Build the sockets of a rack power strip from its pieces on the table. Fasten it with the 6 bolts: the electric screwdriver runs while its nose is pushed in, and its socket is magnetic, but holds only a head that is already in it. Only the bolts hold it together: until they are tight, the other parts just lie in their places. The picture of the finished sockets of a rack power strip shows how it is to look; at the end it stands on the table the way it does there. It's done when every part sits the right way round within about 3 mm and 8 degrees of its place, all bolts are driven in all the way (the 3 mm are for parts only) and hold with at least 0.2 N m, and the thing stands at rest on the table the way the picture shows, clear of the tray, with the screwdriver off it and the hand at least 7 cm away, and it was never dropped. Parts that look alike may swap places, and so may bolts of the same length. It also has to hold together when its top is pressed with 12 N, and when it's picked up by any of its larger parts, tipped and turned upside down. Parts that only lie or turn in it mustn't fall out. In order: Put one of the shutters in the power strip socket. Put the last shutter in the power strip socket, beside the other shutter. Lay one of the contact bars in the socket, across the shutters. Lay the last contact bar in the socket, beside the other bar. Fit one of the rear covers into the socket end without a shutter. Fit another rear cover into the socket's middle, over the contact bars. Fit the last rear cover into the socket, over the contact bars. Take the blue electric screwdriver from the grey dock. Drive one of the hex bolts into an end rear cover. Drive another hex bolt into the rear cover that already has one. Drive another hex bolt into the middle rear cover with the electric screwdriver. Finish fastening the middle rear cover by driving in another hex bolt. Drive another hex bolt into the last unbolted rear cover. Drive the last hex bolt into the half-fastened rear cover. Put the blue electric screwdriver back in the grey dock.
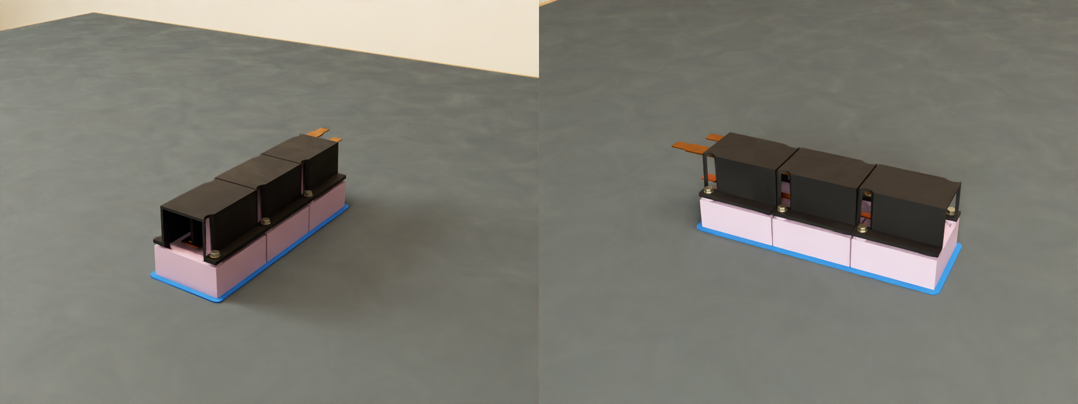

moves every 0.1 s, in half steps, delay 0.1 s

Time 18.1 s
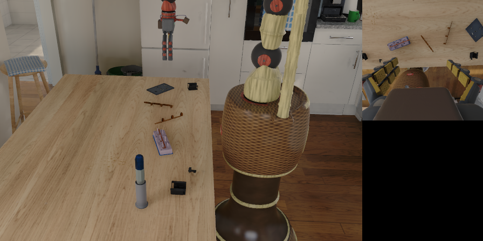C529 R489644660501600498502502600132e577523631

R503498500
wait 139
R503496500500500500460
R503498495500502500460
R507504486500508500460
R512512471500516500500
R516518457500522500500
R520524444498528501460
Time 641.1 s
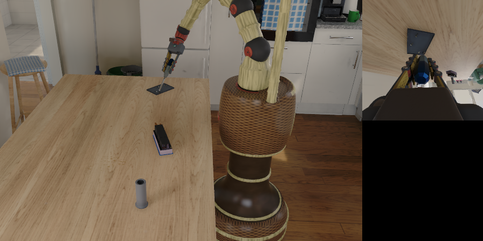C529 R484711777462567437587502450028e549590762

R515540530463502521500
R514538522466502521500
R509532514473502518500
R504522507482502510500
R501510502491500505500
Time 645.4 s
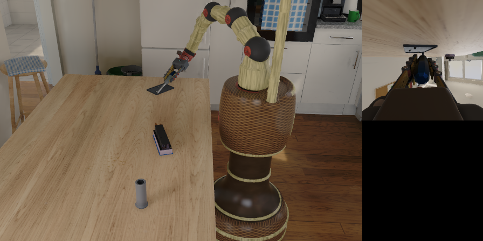C529 R485724776452535419586501450028e548617775

hold
hold
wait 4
R502496496
R500498494
R499498493
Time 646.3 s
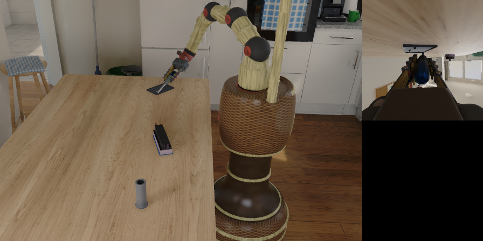C529 R485724776452534419586501449028e548617774

R499498493
R498498491
R498498491
R495498491
hold
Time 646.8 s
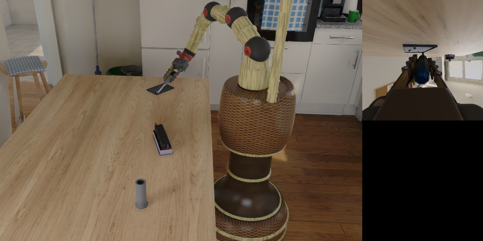C529 R484724776453535419586501450028e548617774

R497498490
hold
hold
hold
R500498494
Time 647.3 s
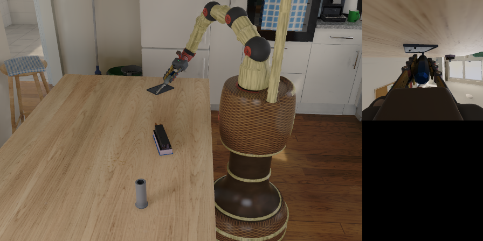C529 R484724776452535420586502449028e548616774

R503496497
R504496499
R504496502
R505494509
R507492518
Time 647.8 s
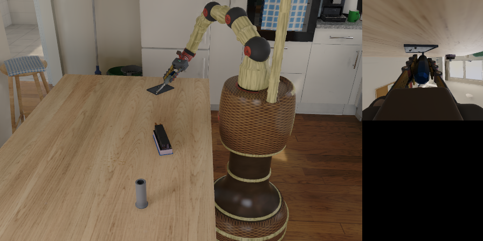C529 R484724777453535419586501450028e548618775

R509492523
R512492527
R510490528
R508490522
R506494513
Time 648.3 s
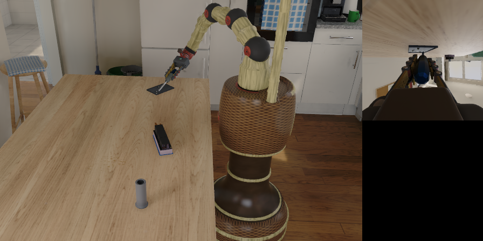C529 R486723784453535419586501450028e550620777

R504494505
hold
hold
hold
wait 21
R502496493
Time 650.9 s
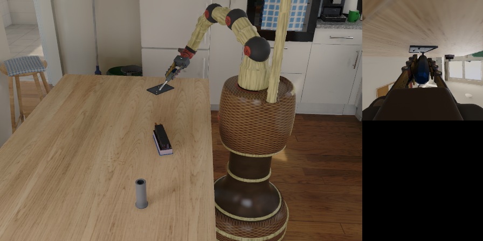C529 R487723785452535419586501450028e551620777

R501496489
R499498480
R496500477
R496500477
R496498483
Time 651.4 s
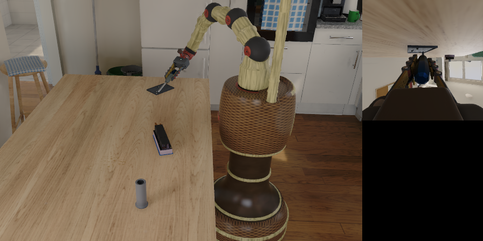C529 R486724780452535419586501450028e550618776

R496498485
R497498487
R495498488
R497496490
R499496490
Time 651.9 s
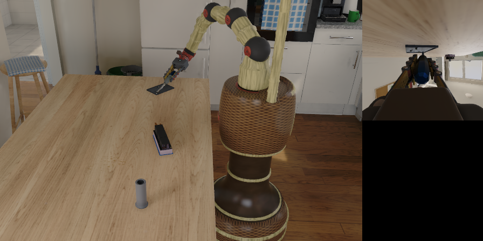C529 R484724777452535419586501450028e548618775

R502498490
R504498492
R505498493
hold
hold
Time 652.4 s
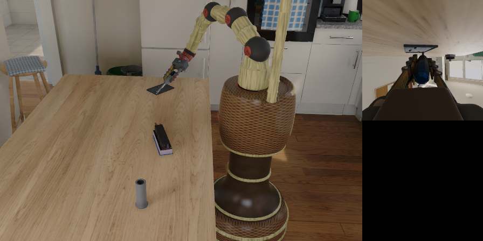C529 R484724776452534419586501449028e548617774

hold
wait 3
R502496496
hold
R500496494
R499496493
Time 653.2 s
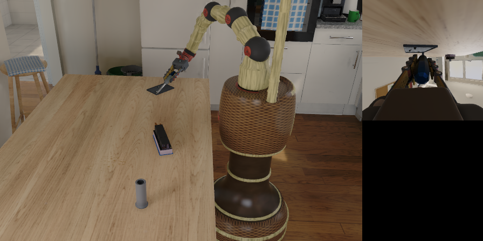C529 R485724776452535419586501449028e548617774

R498496491
hold
R497498490
R498496488
R498496488
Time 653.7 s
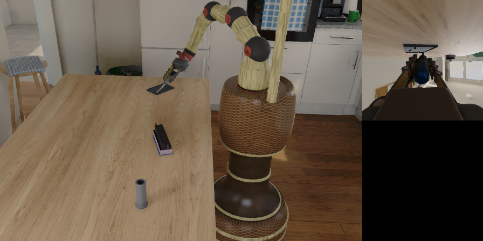C529 R484724776451535420586502449028e548616774

hold
R502498490
hold
hold
R504496492
R505496496
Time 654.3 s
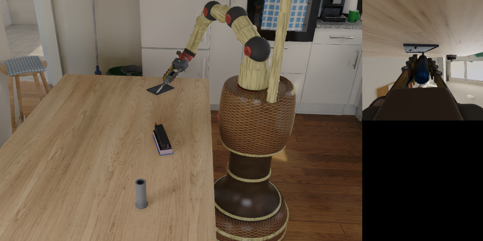C529 R484724775451535420585502448028e548616774

R506494498
R507494502
R509492508
R508490519
R508490528
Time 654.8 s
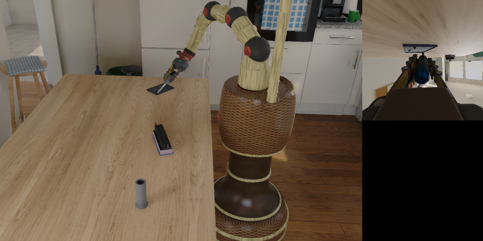C529 R485724777453535419586501450028e549617775

R509490529
R508492528
R508492522
R508494512
R504494505
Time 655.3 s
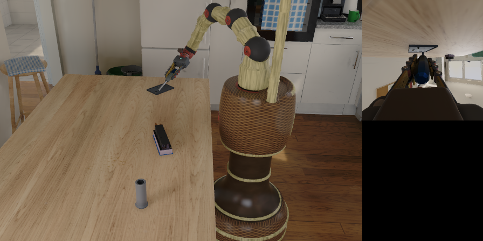C529 R487723784453535419586501450028e551619777

hold
hold
hold
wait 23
R503492497502500499500
R502484496506500498500
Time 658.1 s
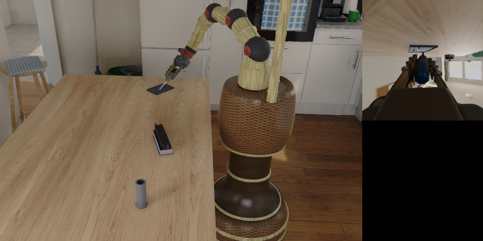C529 R487722785453536420586501450028e551619777

R499472493513500494500
R495458488521500490500
R493446480525498487500
R492436465528492487500
R489434449528486487500
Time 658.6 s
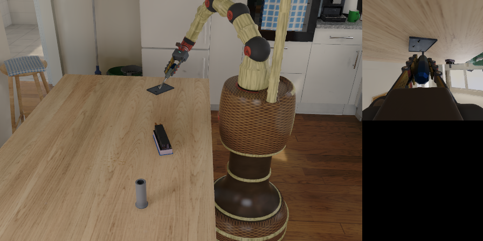C529 R485712780458554427587503451028e550597767

R487436435524480488500
R485440421519474492500
R485446408516470494500
R486452402515468496500
R488456403516468497500
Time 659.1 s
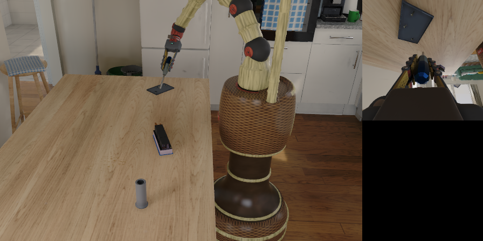C529 R481698759479571432596503473028e544576747

R488458403516468497500
R487458401516470497500
R486460397516470500500
R488464393516470500500
R494468390514470501500
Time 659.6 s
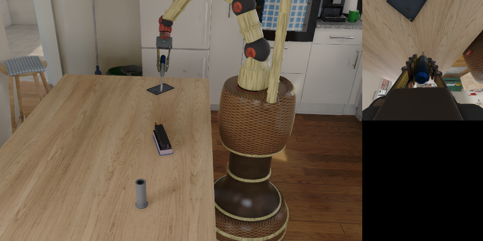C529 R477689733498581441600504502028e541563725

R495472392515470503500
R496474390514470504500
R498474389514470504500
R498474392514472504500
R500472398515472506500
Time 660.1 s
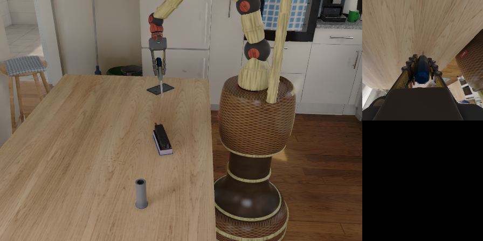C529 R476684704510589455595504530028e543553704

R503472401514472507500
R505478401512472508500
R511488399512472508500
R513492397512472508500
R513490395511472509500
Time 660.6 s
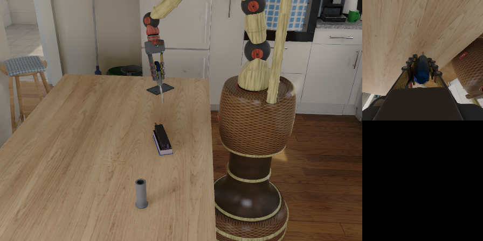C529 R477680677513595471584504554028e549548687

R512488396511470509500
R516488398510470512500
R517490399510470512500
R520492399508472512500
R524494396508472512500
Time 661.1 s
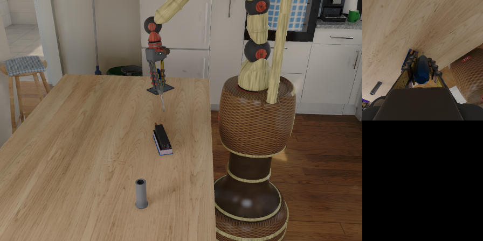C529 R480679649509599486565505575028e555545673

R527496396507470515500
R528496400507468515500
R529500405506470513500
R529506405504470515500
R528512409503470516500
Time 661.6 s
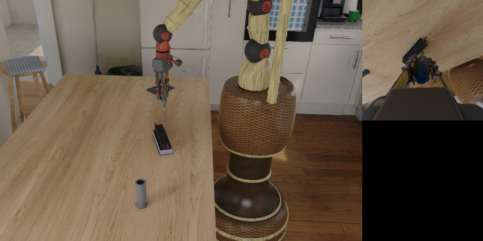C529 R487680622499600495541505591028e561544662

R531512422503474513500
R528510440502480512500
R519506460501486507500
R510500478498492504500
R505496493498496501500
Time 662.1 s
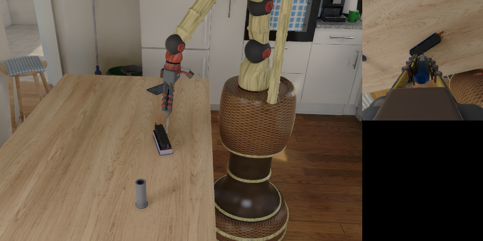C529 R492683607490599497524506597028e564546655

hold
hold
hold
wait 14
R504496502
R510502505
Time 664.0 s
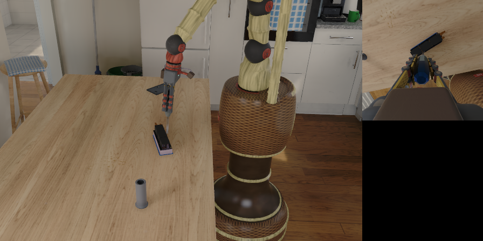C529 R492683607490599496524506597028e564545655

R511508507
R510518505
R505522503
R503522500
R500514500
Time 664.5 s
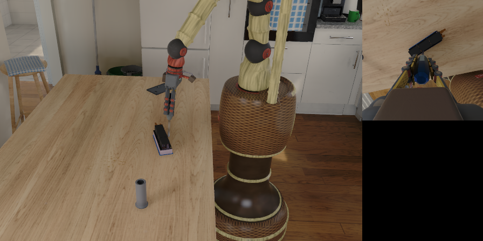C529 R493689607490599497524506597028e562547654

R500504500
R500498503
R501496502
hold
hold
hold
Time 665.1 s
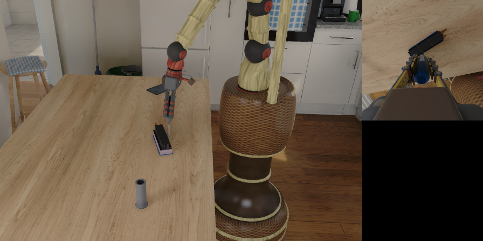C529 R493691607490599496524506597028e561548653

hold
R503496503
R501498504
R502502506
R501502504
R503500503
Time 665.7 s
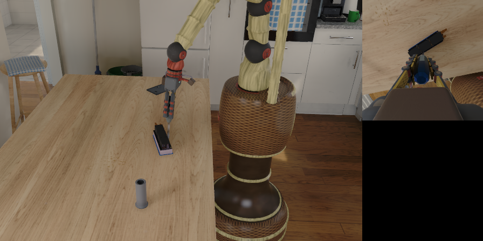C529 R493692608490599496524506597028e561548653

R501498502
R503500503
R503500503
R503500503
R501500502
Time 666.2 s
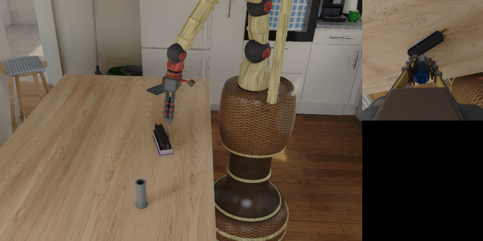C529 R493693608490599496524506597028e560549653

R501502502
hold
R503498503
hold
hold
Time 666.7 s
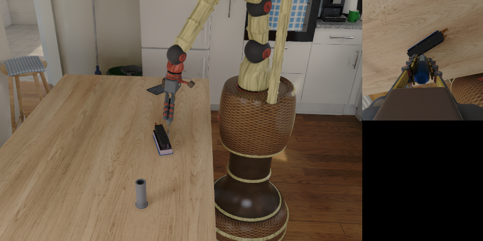C529 R493694608490599496524506597028e559549652

hold
hold
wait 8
R501494502
R501492502
R503488503
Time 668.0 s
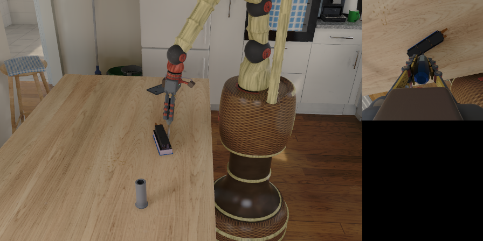C529 R493694608490599496524506597028e559549652

R504482505
R504480505
R504478502
R503476500
R504470499
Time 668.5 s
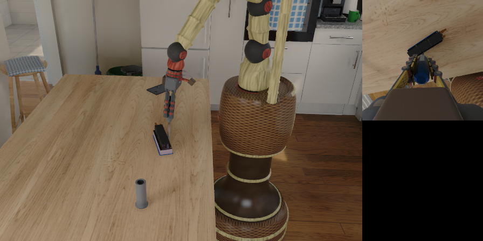C529 R493690608490599496524506597028e562547654

R504466502
R504462507500502500500
R500460521500506500500
R495458538500512500500
R489460559500518500500
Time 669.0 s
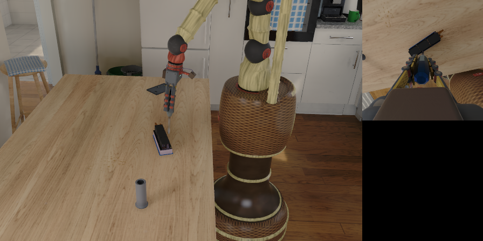C529 R493681612490599497528506596028e566544659

R484466574502522499500
R482472581502524499500
R482478584502526499500
R483482588503528500500
R484484592503530500500
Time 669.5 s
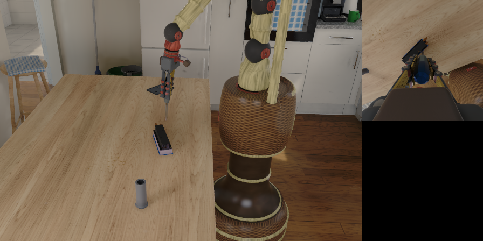C529 R489675630491600498547506588028e570541668

R485486594501530502500
R483486595500528500500
R482488596502528499500
R479490596502528499500
R480492598503528500500
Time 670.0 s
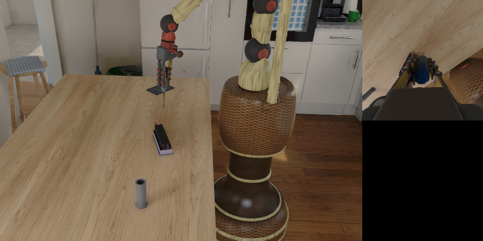C529 R484673655491600500568506573028e570540675

R483494601503528500500
R485492597503530500500
R484492592502530499500
R481492592502528499500
R479494596503528500500
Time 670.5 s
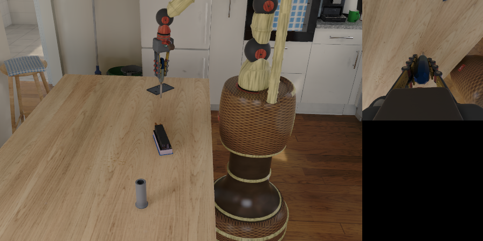C529 R479672680493600503585505553028e567540681

R479494596503528500500
R481496592500528500500
R477498590500528500500
R475498592501530502500
R475500592503530500500
